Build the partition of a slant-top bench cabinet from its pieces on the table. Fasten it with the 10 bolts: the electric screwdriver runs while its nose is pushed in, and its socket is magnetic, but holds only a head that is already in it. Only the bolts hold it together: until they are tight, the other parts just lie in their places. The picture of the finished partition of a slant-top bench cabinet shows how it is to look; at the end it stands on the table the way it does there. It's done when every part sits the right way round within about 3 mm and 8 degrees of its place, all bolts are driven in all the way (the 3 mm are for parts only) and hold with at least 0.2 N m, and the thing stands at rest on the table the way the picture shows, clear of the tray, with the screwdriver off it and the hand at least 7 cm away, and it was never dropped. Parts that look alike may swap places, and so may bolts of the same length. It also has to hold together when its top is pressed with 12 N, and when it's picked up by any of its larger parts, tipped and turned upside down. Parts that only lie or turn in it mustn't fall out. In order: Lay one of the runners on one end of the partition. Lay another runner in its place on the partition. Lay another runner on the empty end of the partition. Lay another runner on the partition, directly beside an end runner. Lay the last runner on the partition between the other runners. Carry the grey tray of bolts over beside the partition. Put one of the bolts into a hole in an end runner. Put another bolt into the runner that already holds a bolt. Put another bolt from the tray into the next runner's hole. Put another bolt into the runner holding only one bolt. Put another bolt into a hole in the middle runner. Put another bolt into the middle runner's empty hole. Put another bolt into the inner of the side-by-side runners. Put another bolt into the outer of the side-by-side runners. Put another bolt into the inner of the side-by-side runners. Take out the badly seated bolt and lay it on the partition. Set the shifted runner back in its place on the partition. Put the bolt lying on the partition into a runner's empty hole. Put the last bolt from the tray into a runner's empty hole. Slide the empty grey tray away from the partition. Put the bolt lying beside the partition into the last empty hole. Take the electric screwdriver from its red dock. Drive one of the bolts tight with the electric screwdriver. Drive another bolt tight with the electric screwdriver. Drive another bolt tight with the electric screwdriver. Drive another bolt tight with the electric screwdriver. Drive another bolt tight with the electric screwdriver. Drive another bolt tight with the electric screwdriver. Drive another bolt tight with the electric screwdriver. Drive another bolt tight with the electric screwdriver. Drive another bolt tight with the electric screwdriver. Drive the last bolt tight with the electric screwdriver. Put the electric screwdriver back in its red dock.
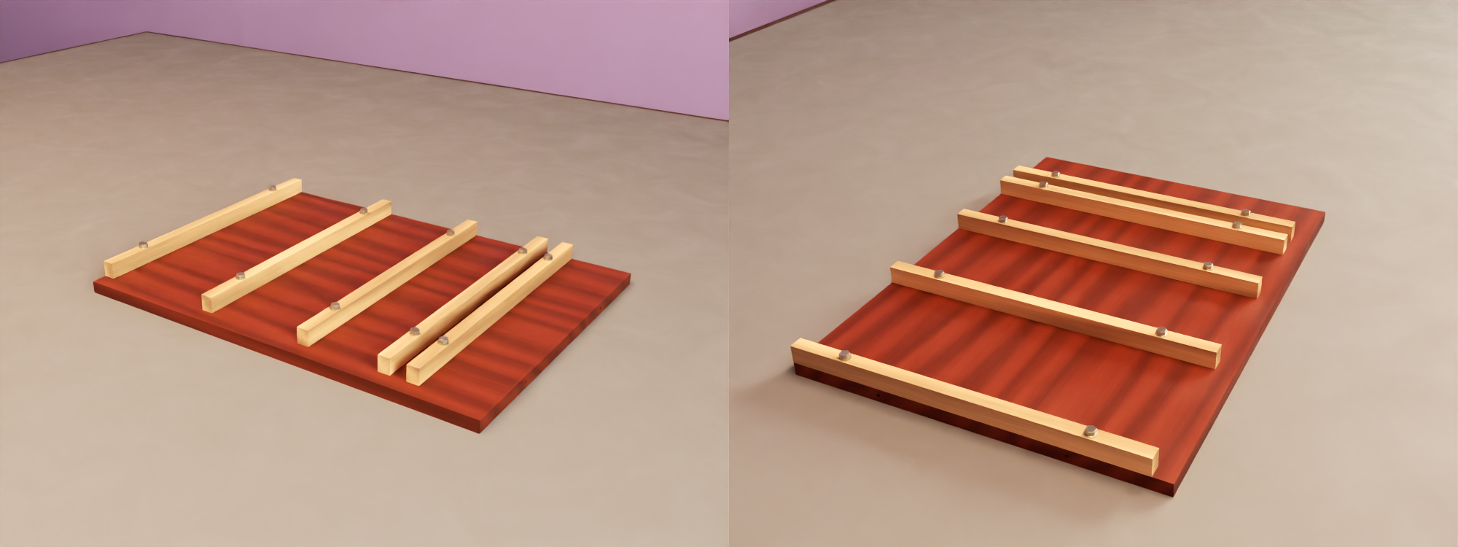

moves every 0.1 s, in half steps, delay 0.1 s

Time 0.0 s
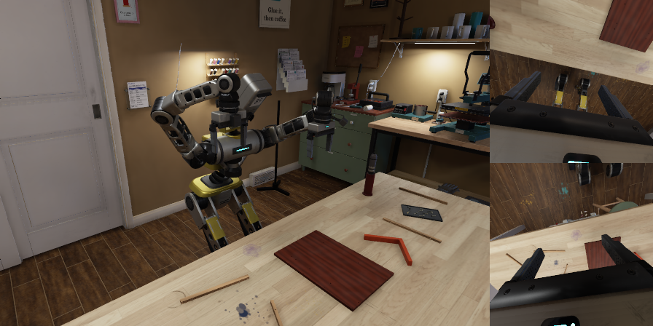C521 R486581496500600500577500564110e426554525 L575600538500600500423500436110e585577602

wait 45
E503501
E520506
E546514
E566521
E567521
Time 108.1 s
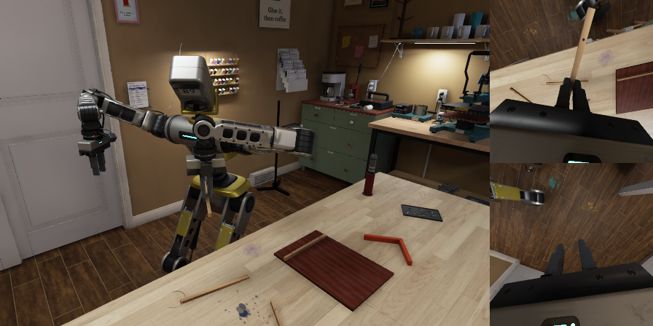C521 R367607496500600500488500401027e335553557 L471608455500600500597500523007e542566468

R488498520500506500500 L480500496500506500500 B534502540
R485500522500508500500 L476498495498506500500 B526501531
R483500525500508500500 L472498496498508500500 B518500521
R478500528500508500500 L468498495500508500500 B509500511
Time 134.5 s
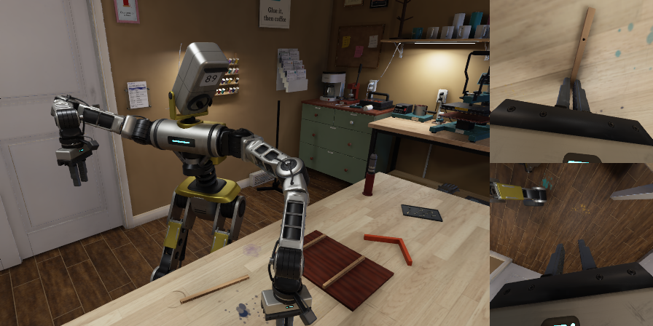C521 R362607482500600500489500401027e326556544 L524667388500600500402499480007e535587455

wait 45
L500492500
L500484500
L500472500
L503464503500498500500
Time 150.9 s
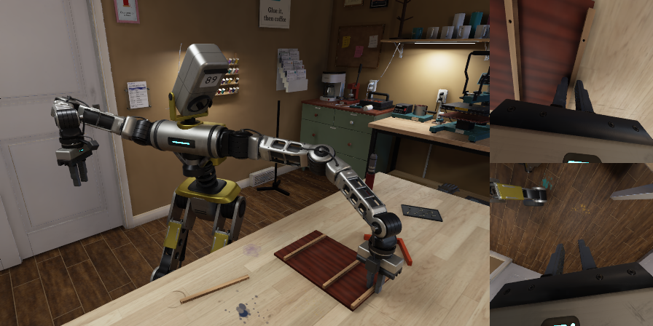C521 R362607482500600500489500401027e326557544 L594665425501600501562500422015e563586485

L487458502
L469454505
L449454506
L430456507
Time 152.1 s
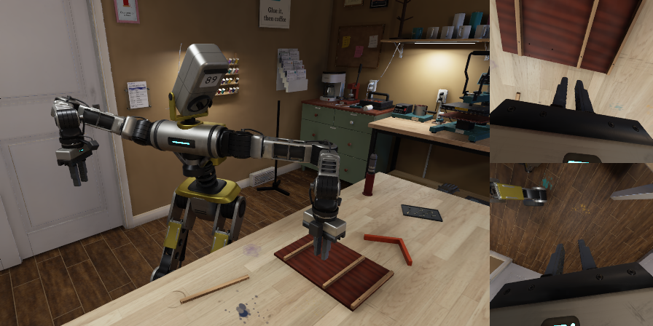C521 R362607482500600500489500401027e326557544 L552639430502600500562499422015e569587500

L399464512
L400462513
L403462513
L402460514
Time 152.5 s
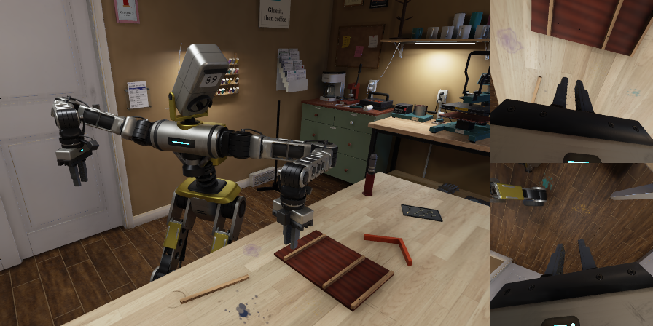C521 R362607482500600500489500401027e326557544 L530631433501600500562499422015e567585493

L400458513
L402458512e468474442
L400460510
L399466512
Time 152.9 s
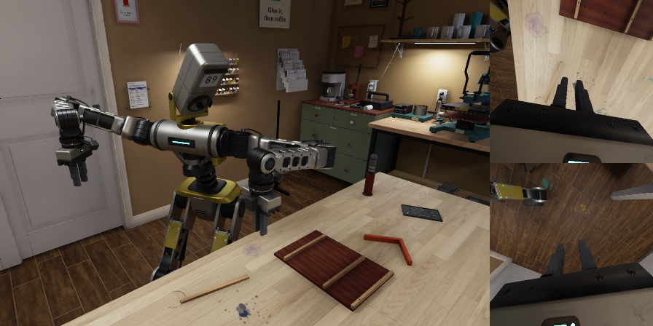C521 R362607482500600500489500401027e326556544 L508622435501600500562499422015e561581481

L400470513500500503500e450466439
L402468512
L404466511
L410468511e436466451
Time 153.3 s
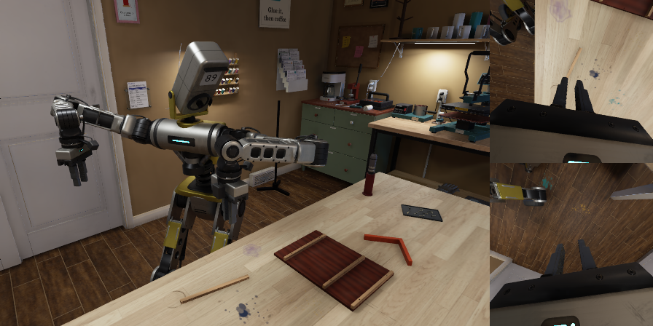C521 R362607482500600500489500401027e326555544 L486615438500600500562500422015e550574468

L421472510
L442478508
L463484505
L483494501
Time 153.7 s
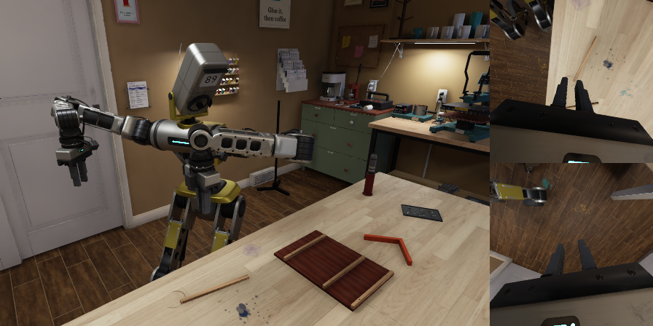C521 R362607482500600500489500401027e326556544 L468608440500600500562500422015e536567458

L494498500
hold
hold
hold
L503502500 B500500504
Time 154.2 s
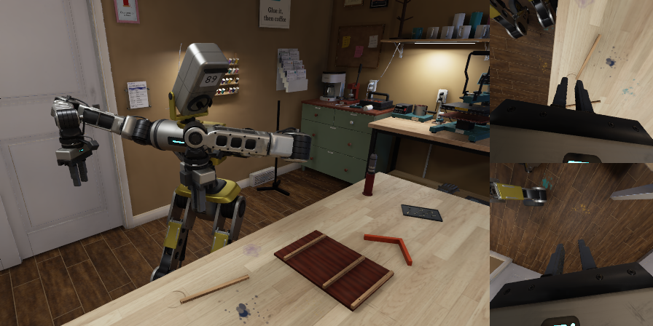C521 R362607482500600500489500401027e326556544 L467608441500600500562500422015e536567458

R507500493500498500500 L511502502500498500500 B501500516
R519500479500492500500 L527500506500492500500 B502500533
R530500465500488500500 L543500507500488500500 B503500549
R535500464500488500500 L548500511500488500500 B503500558
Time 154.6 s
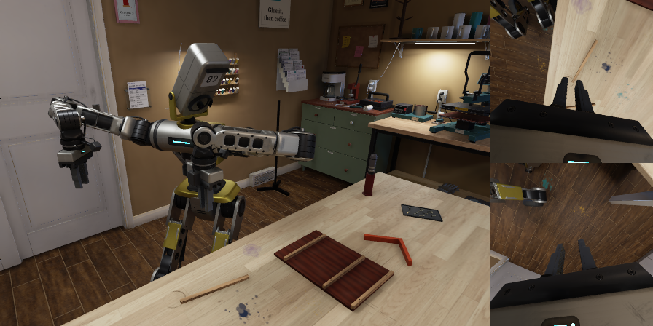C521 R370607473500600500500500400027e329555527 L478608443500600500570500429015e548568468

R531500474500490500500 L539500513500490500500 B503500560
R518500487 L522500510500494500500 B503500555
R500500500 L500500500500500500500 B503500544
R481500511500506500500 L480498490500506500500 B502500528
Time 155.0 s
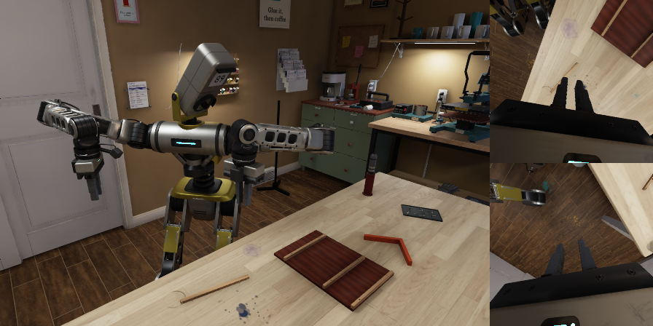C521 R390607455500600501522501403027e337554502 L502608451499600500585500447015e563570488

R464500522500510500500 L463498481500510500500 B500500512
R461500525500512500500 L458500479500512500500 B500500508
R475500516 L474500488 B500500517
R502500499500500500500 L502500499500500500500 B500500530
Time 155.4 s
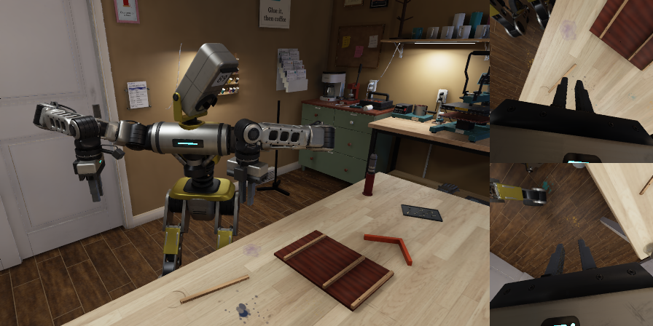C521 R388607456500600500520500402027e334556504 L500608449499600500584500445015e561568486

R523500488500494500500 L525500511500494500500 B500500541
R532498484500490500500e525486479 L532500519500490500500 B500500551
R532500483500490500500 L529500521500490500500e519502531 B500500560
R531500485498492501500 L527500520500492500500 B500500567
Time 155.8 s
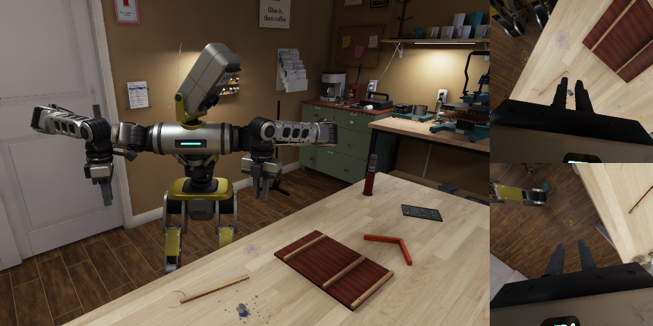C521 R405607446500600501538500407027e347554483 L517608460500600500592500461015e572569510

R527500491500494500500 L522500517500494500500 B500500572
R521500495500494500500 L516502515500494500500 B500500575
R516500497 L510500514 B500500577
R510500498 L506498509500498500500 B500500577
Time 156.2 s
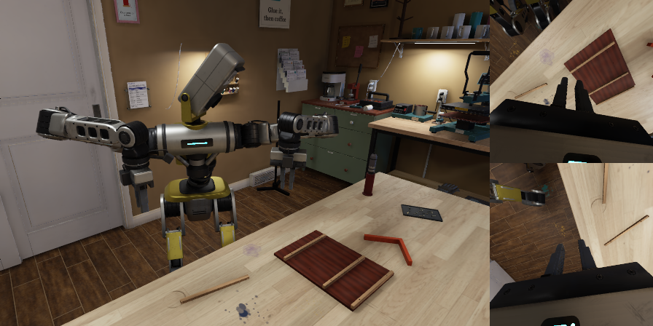C521 R431607439500600501559501419027e364553465 L536608479500600499599500484015e578570536

R506500499500498500500 L503500504 B500500576
R500500500 L500500500 B500500572
R492500500500502498500 L496500494 B500500567
R484500498500504498500 L492500488502502500500 B500500560
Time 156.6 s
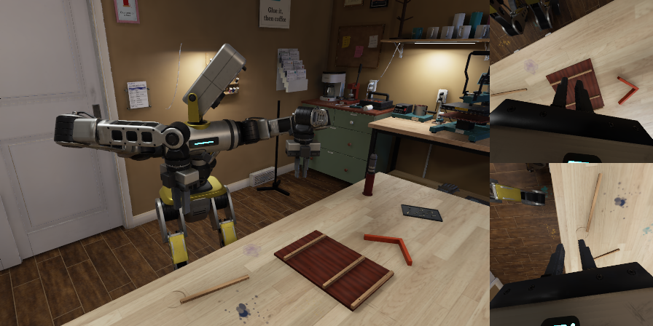C521 R458607438499600501577501436027e387553447 L550608502500600499600500508015e577570567

R478500497500506500500 L491500481502506500500 B500500551
R474500495500506500500 L490500475500508500500 B500500542
R471500494500508500500 L490500470500508500500 B500500531
R466500494500510500500 L489500468500508500500 B500500520
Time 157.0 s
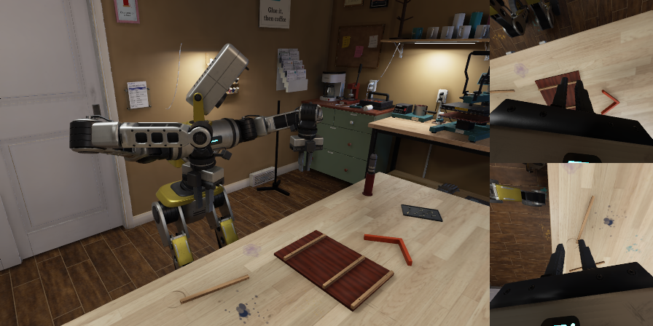C521 R472607440500600501584500446027e399554438 L555608515500600500598500521015e573569583

R463500493500510500500 L489500463500510500500 B500500509
R463500492500508500500 L487500465500510500500
R469500494500508500500 L490500471500508500500
R480500496 L493500482
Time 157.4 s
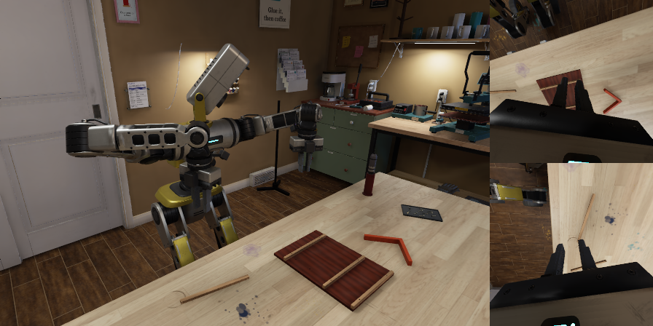C521 R468607439500600501582500443027e396556437 L554608511499600500598501517015e573568580

R490500500 L496500489498502500500
L499500496
R500500500
hold
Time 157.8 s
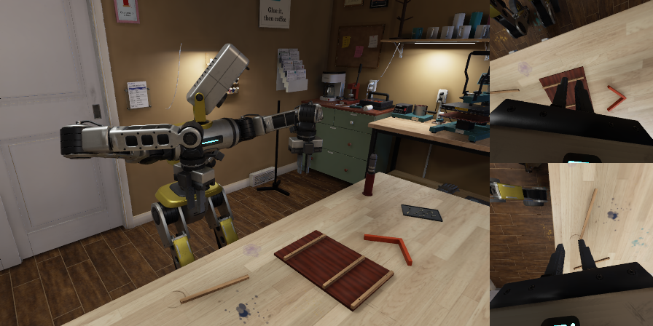C521 R465607439500600500581500441027e393557438 L553608508500600499599500515015e573567577

hold
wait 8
E493500
E474503
E445507
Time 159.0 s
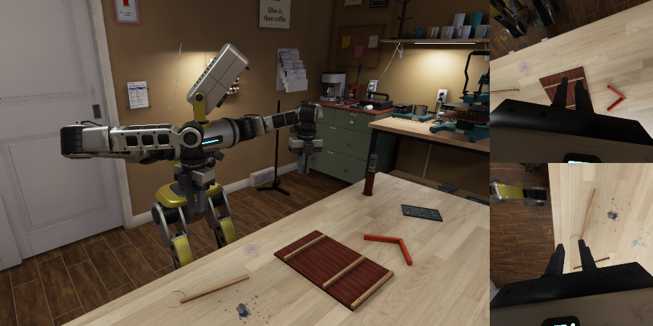C521 R465607439500600501581500441027e393557438 L553608509500600499599500515015e573567577

E413511
E384515
E363518
E350519
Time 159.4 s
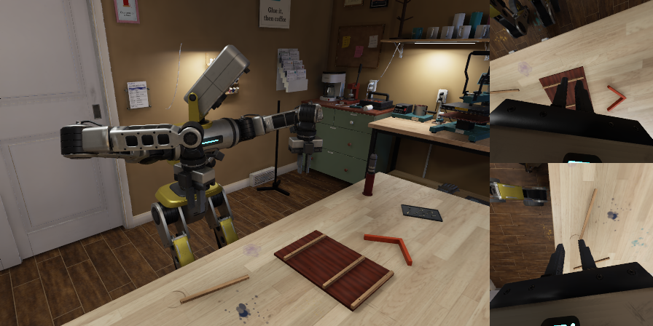C521 R465607439500600501581500441027e393557438 L553608509500600499599500515015e573567577

E347519
E354518
E372517
E398513
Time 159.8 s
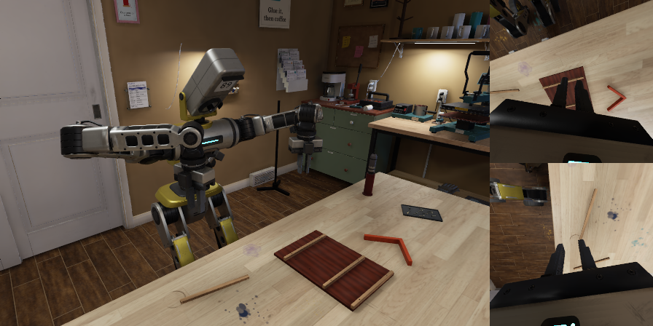C521 R465607439500600501581500441027e393557438 L553608509500600499599500515015e573567577

E430509
hold
hold
hold
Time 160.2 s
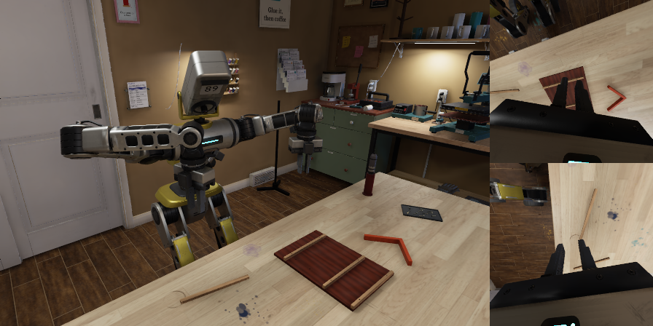C521 R465607439500600501581500441027e393557438 L553608509500600499599500515015e573567577

hold
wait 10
R502506501500502500500
R507514505500506500500
R513530510500512500500
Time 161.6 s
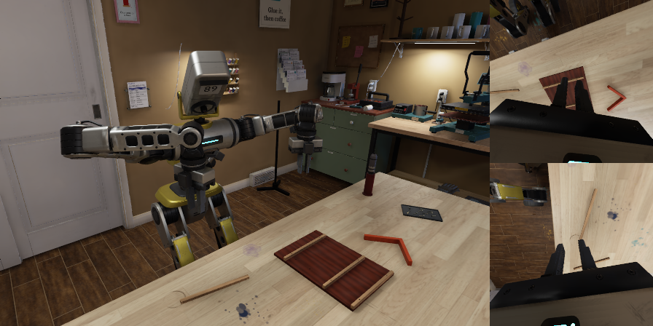C521 R466608439500600501580500440027e394557437 L553608509500600499599500515015e573567577

R517546516500516500500
R521558518500522500503
R524568519500526500500
R531572520500528500495
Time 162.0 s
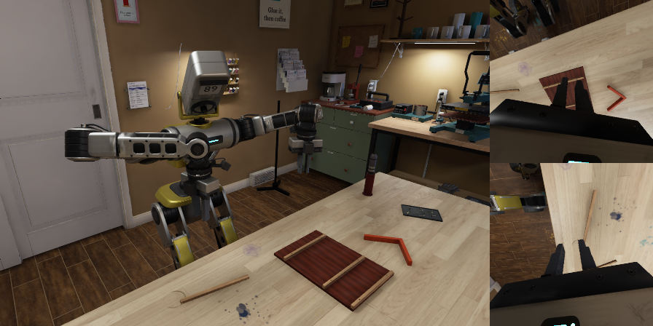C521 R470619442500600500571500429030e399560435 L553608509500600499599500515015e573567577

R532572521500528500500e544508489
R531566518500526500500
R530560515498524499500
R527548514499520497500
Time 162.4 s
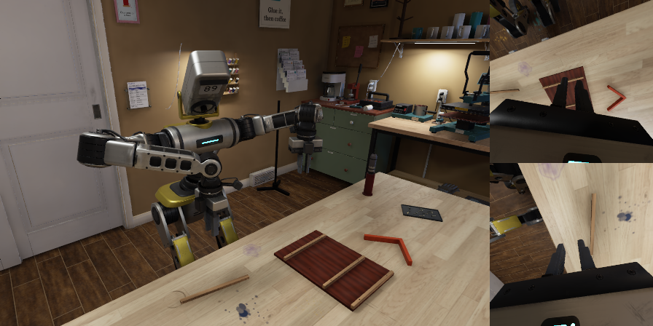C521 R476632446499600501557501418025e407561433 L553608509500600499599500515015e573567577

R519534511501514498500
R512520507500508500500
hold
hold
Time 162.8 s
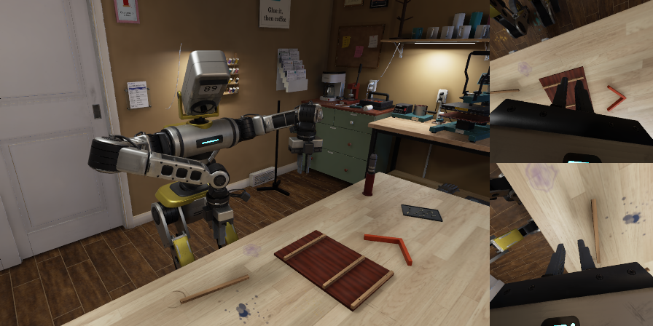C521 R480640448500600500547500412025e413564432 L553608509500600499599500515015e573567577

hold
hold
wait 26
R502506496
R504512491
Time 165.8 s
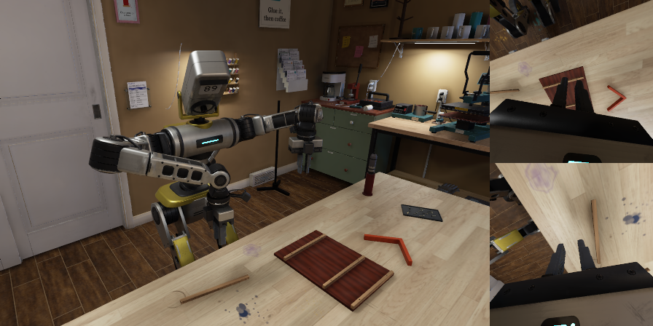C521 R480640448500600500547500412025e413564432 L553608509500600499599500515015e573567577

R506522481
R513532471
R518544464
R519550460
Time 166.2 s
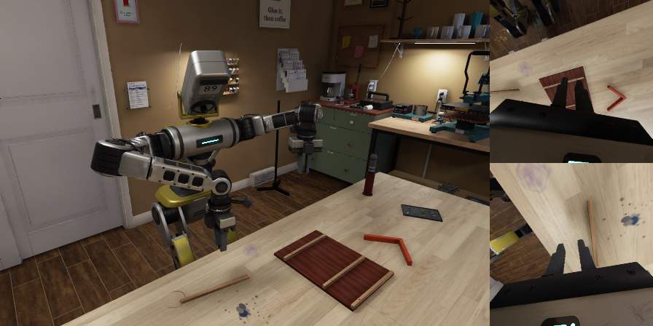C521 R482645444500600500547500412025e415567432 L553608509500600499599500515015e573567577

R519550462e523522497
R518546464
R516544468
R514542473
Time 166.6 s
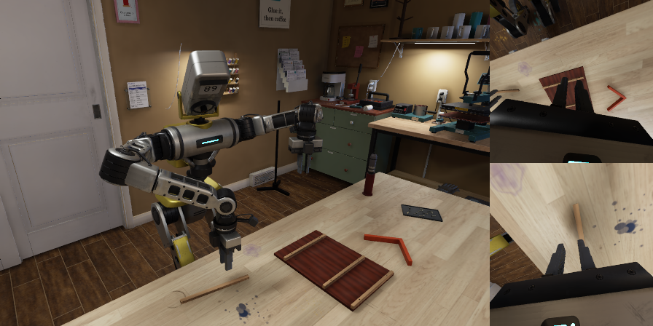C521 R486656436500600500547500412025e420572431 L553608509500600499599500515015e573567577

R512538483
R506532492
R502528496
R501524498
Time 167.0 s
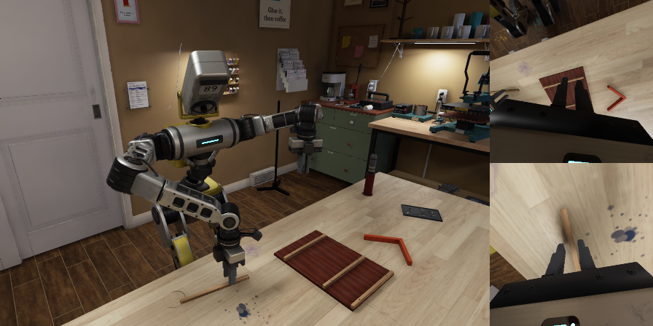C521 R488664432500600500547500412025e424577431 L553608509500600499599500515015e573567577

R500518500
R498510499
hold
hold
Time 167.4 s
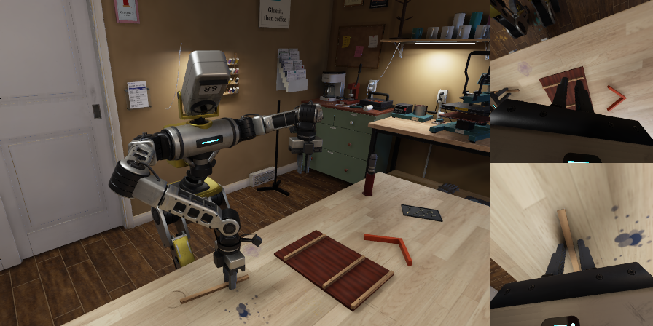C521 R488668432500600500547500412025e424579431 L553608509500600499599500515015e573567577

R500500500500500500475
hold
hold
hold
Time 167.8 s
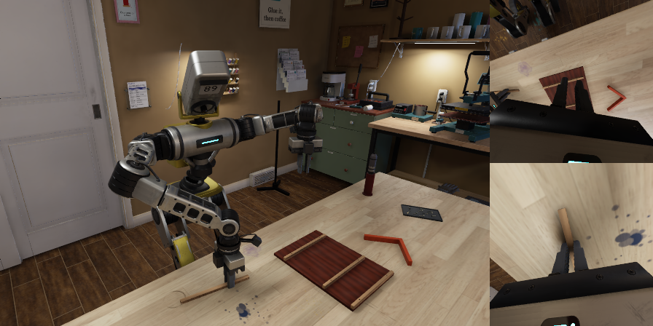C521 R488668432500600500547500412010e424579431 L553608509500600499599500515015e573567577

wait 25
L499502497499500502500
R500492500 L499506487495496507500
R503482499 L501512472489490515503
R503468499500502500500 L500520450482484527500
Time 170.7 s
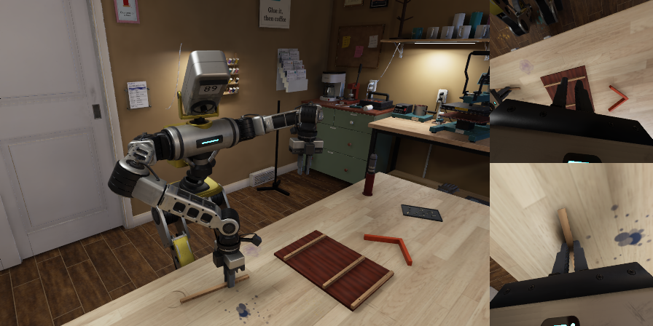C521 R488667432500600500547500412010e424579431 L553609505494600495598507518018e573568577

R504458502503504499500 L498526429476478540506
R517450505506514496500 L497534411471472551500
R539446510507526494500 L496540400469470556500
R564450517512540492500e532482507 L496538398472470560500
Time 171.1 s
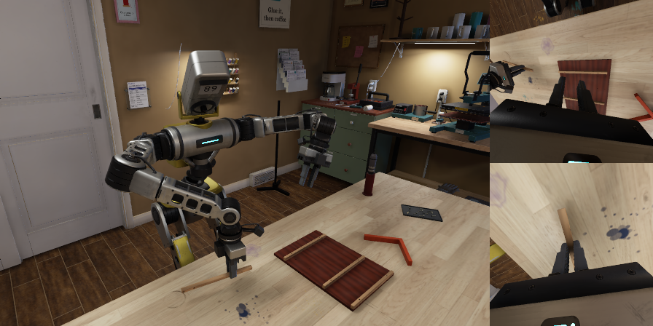C521 R491657432502600503540501408010e423576431 L553615490467591476587539530024e574574575

R583456525516552487500 L497532401473472562500
R592460534521560487500 L501528409476476559500
R597462538523564488500 L501526422479480552500
R599462539526566490500 L501518442485486539500
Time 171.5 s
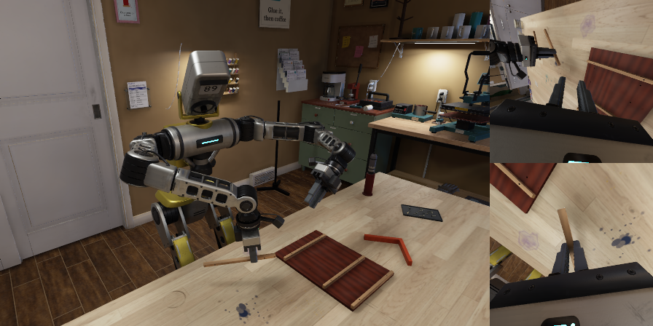C521 R509648439513598513501513401010e431573432 L553622470439564453554577534024e575587568

R598460536528564490500 L501512463491492526500
R599460532532564492500 L499504482494496513500
R598460530533562495500
R592462525532556497500
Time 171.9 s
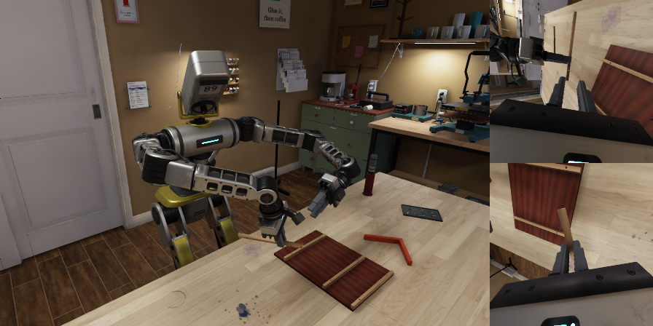C521 R531639446528593524456535417010e443575436 L553624463433550446539587531024e573594563

R581466520528548497500
R559474515522536499500
R537482510513522499500
R518490504507510499500
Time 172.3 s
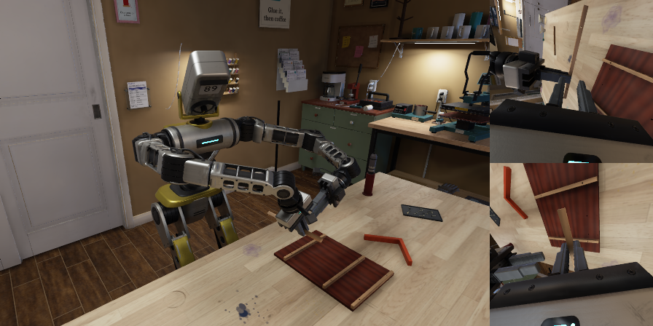C521 R546633450538587531434549443010e454576442 L553624463433550446539587531024e573594563

hold
hold
hold
hold
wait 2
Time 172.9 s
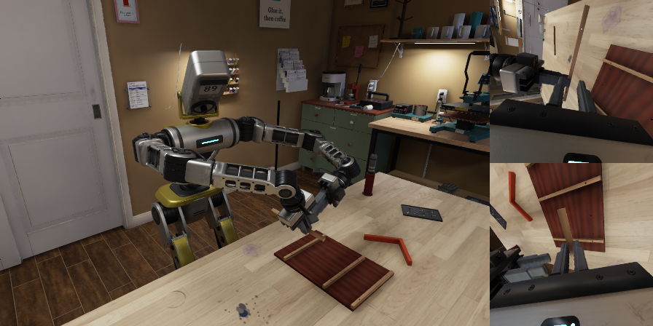C521 R548632450539586532433550446010e455577443 L553624463433550446539587531024e573594563

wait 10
L498502499
L494504499
L484508497
L476512496
L467514495
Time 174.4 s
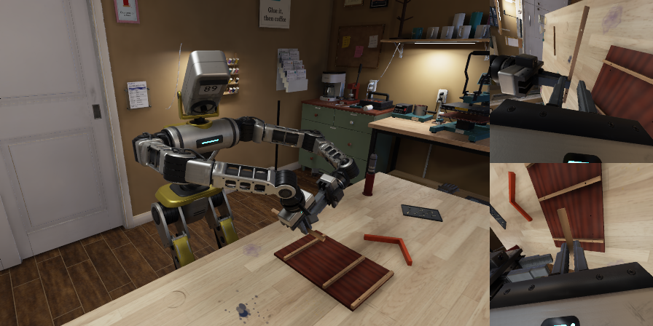C521 R548632450539586532433550446010e455577443 L551625462433550445539587531024e573595563

L466516492
L471516492502500501500
L476514490
L481512489
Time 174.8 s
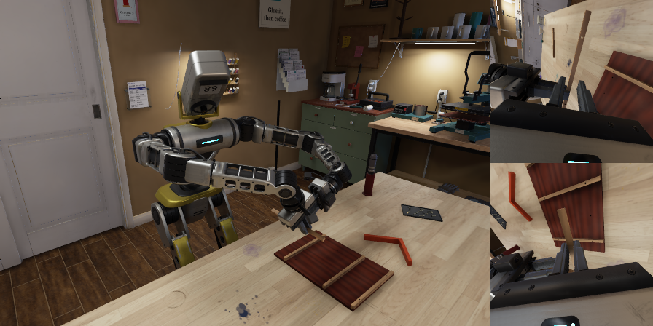C521 R548632450539586532433550446010e455577443 L544628461433550446539587532024e573596562

L484512491
L490508493
L493506495
hold
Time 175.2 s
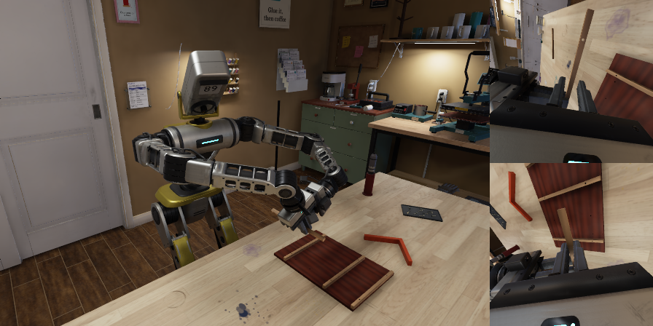C521 R548632450539586532433550446010e455577443 L541631459432550446539587532024e572597560

hold
L500500500500500500476
hold
hold
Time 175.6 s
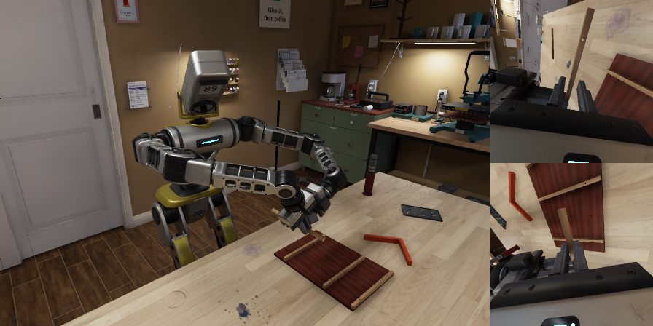C521 R548632450539586532433550446010e455577443 L540631459432550446539587532016e572598560

hold
hold
L500500500500500500500
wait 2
R500500500
hold
R500500500500502500517
hold
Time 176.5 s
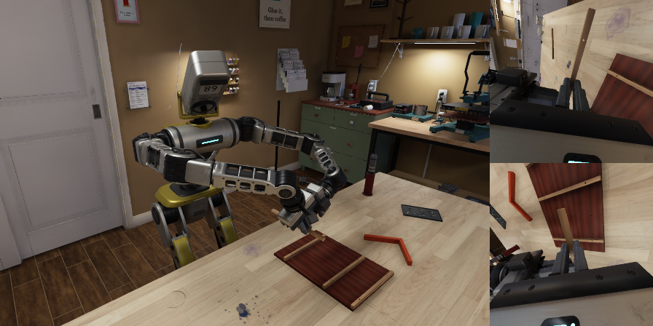C521 R548632450539586532432550446022e455577443 L540631459432550446539587531007e572598560

hold
hold
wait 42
R498498499 L502500501499502497500
R496492498 L506504501498506490500
